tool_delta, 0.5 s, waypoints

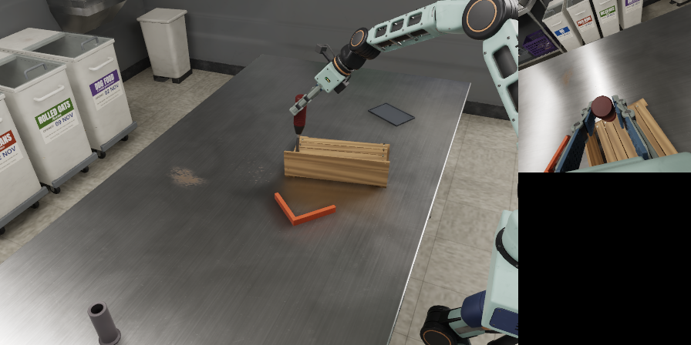R 83 657 1224, -62 75 24, 46 9 89, 36. Base. Camera 859, -4 59 80, 100 6 0

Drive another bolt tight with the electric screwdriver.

R472547486523519518464 B500500500
